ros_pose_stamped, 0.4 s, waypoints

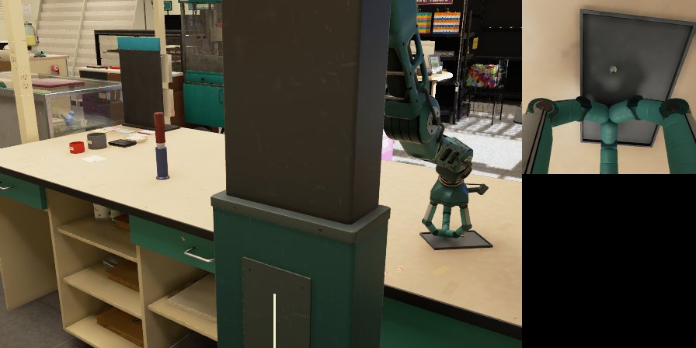R 557 -14 8, 0 0 -100, -95 -30 0, 1, tips 0 -8 136, 8 5 136, -8 5 136. Base. Camera -713 -377 543, 77 57 -28, 60 -80 -1
pose: {position: {x: 0.5574, y: -0.0140, z: 0.0075}, orientation: {x: -0.806, y: 0.591, z: 0.001, w: 0.001}}
gripper: {position: 0.0011}
thumb: {thumb_x: 0.0000, thumb_y: -0.0083, thumb_z: 0.1356}
index: {index_x: 0.0079, index_y: 0.0045, index_z: 0.1355}
middle: {middle_x: -0.0080, middle_y: 0.0046, middle_z: 0.1355}
base: {forward: 0.0000, left: 0.0000, turn_left: 0.000}

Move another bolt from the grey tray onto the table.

pose: {position: {x: 0.5414, y: -0.0009, z: 0.0225}, orientation: {x: -0.871, y: 0.492, z: 0.000, w: 0.001}}
gripper: {position: 0.0006}
thumb: {thumb_x: 0.0000, thumb_y: -0.0055, thumb_z: 0.1341}
index: {index_x: 0.0039, index_y: 0.0015, index_z: 0.1326}
middle: {middle_x: -0.0055, middle_y: 0.0029, middle_z: 0.1337}
